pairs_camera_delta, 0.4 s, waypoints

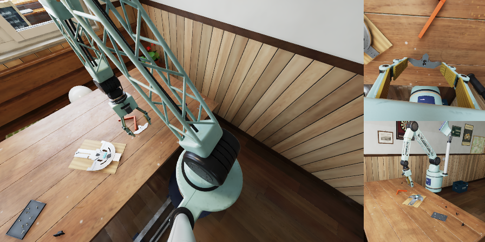R -276 46 820, 25 68 69, 72 -61 34, 117. Base. Head -50 57. Camera 1571, 0 -54 -84

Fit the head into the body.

position x=-87 y=+97 z=-47 rotation rx=-0.6 ry=-15.1 rz=-19.4 grip=-10 | base forward=+0 left=+0 turn_left=+0.0
